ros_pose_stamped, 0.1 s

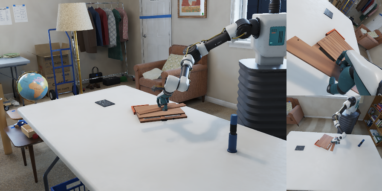R 161 -681 93, 0 0 -100, -90 -43 0, 25, tips 16 20 107, 16 74 107, 6 45 63, -11 43 56, -21 41 51. Base. Camera 1805 -654 692, -95 -8 -29, -7 100 -4
pose: {position: {x: 0.1606, y: -0.6814, z: 0.0932}, orientation: {x: 0.844, y: -0.536, z: 0.003, w: 0.001}}
gripper: {position: 0.0251}
thumb: {thumb_x: 0.0161, thumb_y: 0.0196, thumb_z: 0.1066}
index: {index_x: 0.0165, index_y: 0.0743, index_z: 0.1070}
middle: {middle_x: 0.0064, middle_y: 0.0451, middle_z: 0.0626}
ring: {ring_x: -0.0105, ring_y: 0.0430, ring_z: 0.0558}
little: {little_x: -0.0215, little_y: 0.0414, little_z: 0.0511}
base: {forward: 0.0000, left: 0.0000, turn_left: 0.000}

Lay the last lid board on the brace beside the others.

pose: {position: {x: 0.1356, y: -0.6779, z: 0.0759}, orientation: {x: 0.802, y: -0.597, z: -0.001, w: 0.003}}
gripper: {position: 0.0101}
thumb: {thumb_x: 0.0169, thumb_y: 0.0298, thumb_z: 0.1035}
index: {index_x: 0.0184, index_y: 0.0638, index_z: 0.1038}
middle: {middle_x: 0.0064, middle_y: 0.0451, middle_z: 0.0625}
ring: {ring_x: -0.0107, ring_y: 0.0434, ring_z: 0.0555}
little: {little_x: -0.0208, little_y: 0.0407, little_z: 0.0518}
